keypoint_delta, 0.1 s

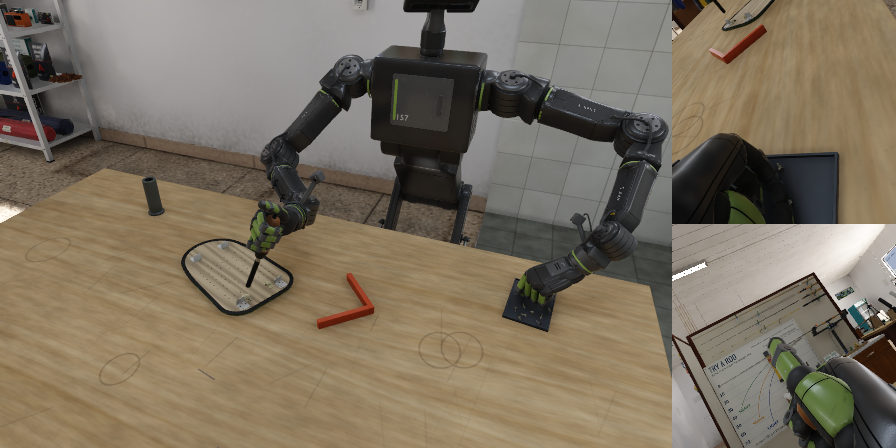R -113 512 735, 24 6 -97, -86 -45 -24, 0, tips 66 95 80, 22 40 76, 5 33 69, -11 34 71, -29 48 76. L 460 731 822, -1 99 15, 100 0 6, 0, tips 18 -40 105, 19 -54 106, 7 -45 63, -10 -42 56, -22 -42 51. Base. Camera 728, 0 54 84, 100 0 0

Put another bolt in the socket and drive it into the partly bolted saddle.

R500499500500502499500502499t498500501i500500496m500502496r500501497l500500499 L499498500501501500501501500t500498499i500502499m500500501r500499499l500500500 B500500500
